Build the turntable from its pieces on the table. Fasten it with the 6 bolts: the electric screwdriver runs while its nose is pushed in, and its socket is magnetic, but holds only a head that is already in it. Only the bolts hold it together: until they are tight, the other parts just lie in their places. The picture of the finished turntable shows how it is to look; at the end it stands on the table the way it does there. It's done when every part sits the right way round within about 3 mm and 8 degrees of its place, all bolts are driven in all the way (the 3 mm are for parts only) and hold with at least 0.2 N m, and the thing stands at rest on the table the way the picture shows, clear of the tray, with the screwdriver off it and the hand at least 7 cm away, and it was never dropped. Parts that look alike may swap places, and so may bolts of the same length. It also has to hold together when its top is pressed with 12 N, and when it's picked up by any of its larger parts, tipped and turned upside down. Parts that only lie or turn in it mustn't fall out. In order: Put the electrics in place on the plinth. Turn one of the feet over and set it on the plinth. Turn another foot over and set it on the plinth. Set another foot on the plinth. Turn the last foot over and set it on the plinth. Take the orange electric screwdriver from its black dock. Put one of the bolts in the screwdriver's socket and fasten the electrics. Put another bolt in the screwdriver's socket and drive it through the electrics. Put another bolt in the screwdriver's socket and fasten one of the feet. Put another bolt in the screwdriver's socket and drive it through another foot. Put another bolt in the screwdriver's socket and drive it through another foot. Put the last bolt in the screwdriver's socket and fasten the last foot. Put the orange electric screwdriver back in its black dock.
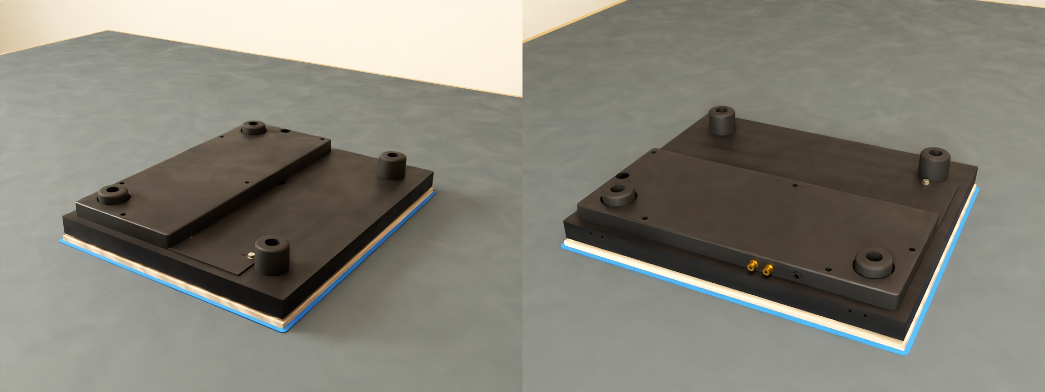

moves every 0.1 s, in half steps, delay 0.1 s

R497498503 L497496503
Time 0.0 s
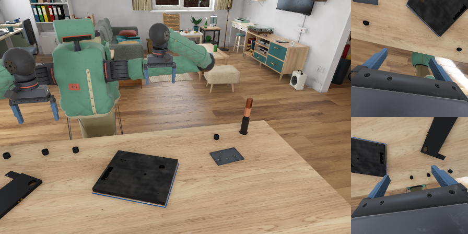C531 R376611426500600499402500480110e264610448 L483602495500600501402500480110e545603589

hold
hold
R498496501 L498496501
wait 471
R497490503 L496490501
R497480503e508488497 L496480501e499484492
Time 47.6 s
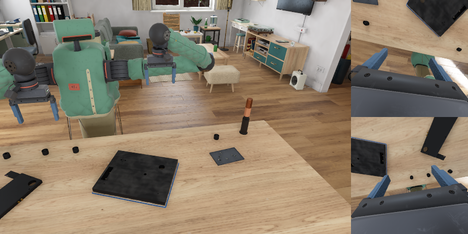C531 R376610426500600499402500480110e264609448 L483601495500600502402500480110e545603589

R499468503 L497468503e500470494
R499460503e508464497 L497458503e501460496
R497452503e508460497 L497452503e500454494
R496444501e508452497 L496444501e499448492
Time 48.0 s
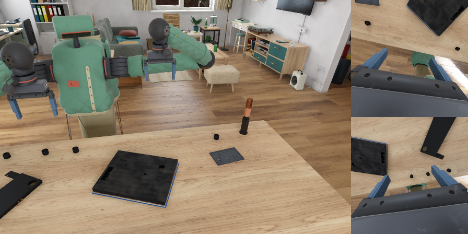C531 R376604426500600499402500480110e264601448 L483595495500600501402500480110e545595589

R496436501e508444497 L496436501e499440492
R496432501e508438497 L499430503e500434494
R498424501e508432497 L499424503e501428491
R499422503e509430495 L497422503e503426490
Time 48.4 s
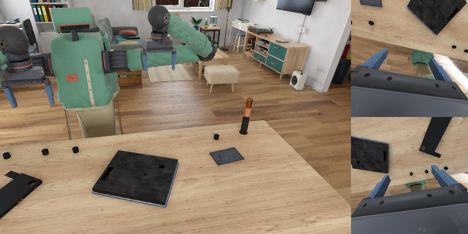C531 R376590426500600499402500480110e264588449 L484581495500600502402500480110e544581589

R497422503e509428495 L496422501e503422490
R496422501e508428493 L496420501e505420490
R496424501e507430491 L496422501e509422488
R497424503e507432489 L497426503e511426488
